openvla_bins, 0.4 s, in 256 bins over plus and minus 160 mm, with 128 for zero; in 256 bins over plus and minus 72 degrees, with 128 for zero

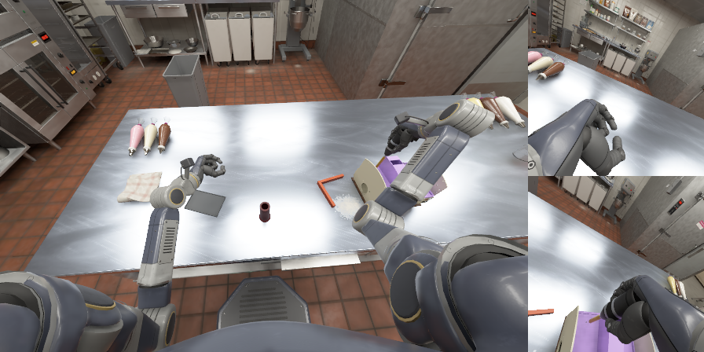R 465 -106 630, 1 56 83, 27 -80 54, 27, tips 16 27 124, 23 69 125, 6 69 124, -10 43 56, -22 41 51. L -151 -41 663, 76 -5 65, 49 70 -52, 4, tips 17 -33 107, 18 -60 108, 6 -43 74, -10 -41 66, -22 -39 59. Base. Camera 675, 0 -59 -80

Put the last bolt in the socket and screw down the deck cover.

128 134 141 128 128 128 32 128 128 128 128 128 128 128 128 128 128 128 128 128 128 128 128 128 128 128 128 128 9 128 128 128 128 128 128 128 128 128 128 128 128 128 128 128 128 128 128
